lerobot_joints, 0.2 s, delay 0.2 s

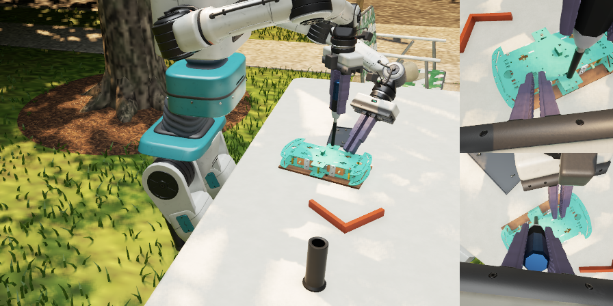R joints 108 5 -109 91 -72 73 43, 419 34 175, 1 1 -100, 60 -80 0, 28. L joints 73 19 -93 56 -52 75 -97, 469 4 63, -39 -59 -70, -84 54 1, 9. Torso joints 359. Base. Camera 451 -1186 658, -25 85 -47, 96 27 -1
{"right_j1.pos": 107.9, "right_j2.pos": 4.9, "right_j3.pos": -108.7, "right_j4.pos": 90.6, "right_j5.pos": -72.3, "right_j6.pos": 72.9, "right_j7.pos": 43.4, "right_grip.pos": 22, "left_j1.pos": 72.6, "left_j2.pos": 18.8, "left_j3.pos": -93.1, "left_j4.pos": 56.2, "left_j5.pos": -52.1, "left_j6.pos": 74.7, "left_j7.pos": -97.4, "left_grip.pos": 7, "t1.pos": 358.8, "forward.pos": 0.0, "left.pos": 0.0, "turn_left.pos": 0.0}

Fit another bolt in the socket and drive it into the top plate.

{"right_j1.pos": 107.4, "right_j2.pos": 4.7, "right_j3.pos": -109.0, "right_j4.pos": 90.4, "right_j5.pos": -72.6, "right_j6.pos": 72.6, "right_j7.pos": 43.5, "right_grip.pos": 14, "left_j1.pos": 72.4, "left_j2.pos": 18.7, "left_j3.pos": -93.3, "left_j4.pos": 56.1, "left_j5.pos": -52.3, "left_j6.pos": 74.5, "left_j7.pos": -97.3, "left_grip.pos": 7, "t1.pos": 358.6, "forward.pos": 0.0, "left.pos": -0.1, "turn_left.pos": 0.0}
